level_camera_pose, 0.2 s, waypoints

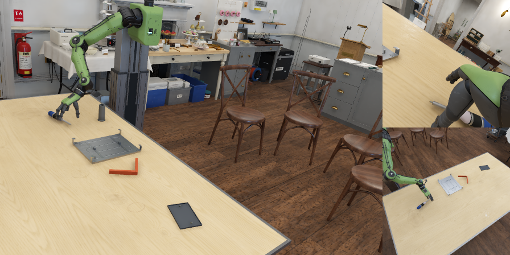R -589 838 1813, -2 99 -16, -68 -13 -72, 96, tips 15 -12 123, 23 105 124, 6 106 125, -10 40 66. Base. Camera 1657, 6 40 91, 99 -15 0
R353709703498599484432487428096t500500500i500500500m500500500r500500500 B500500500

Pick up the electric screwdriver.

R353709703497599484432487428096t500500501m500501500r500500499
